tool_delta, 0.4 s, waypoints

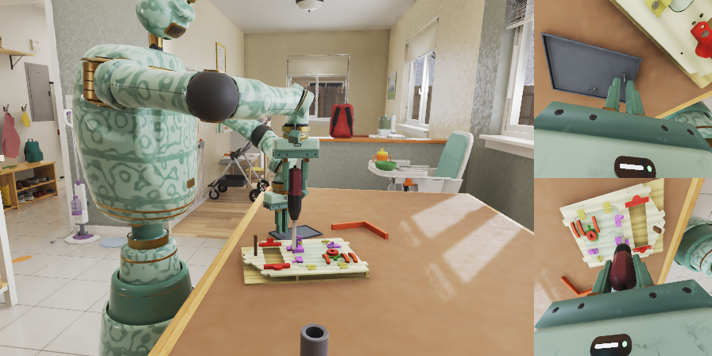R 72 200 877, 0 100 1, -99 1 -12, 34. L 48 380 1047, 0 100 0, -87 0 -50, 11. Base. Camera 410, 0 20 98, 100 0 0

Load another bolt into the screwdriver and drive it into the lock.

R500500504500500500490 L500500500
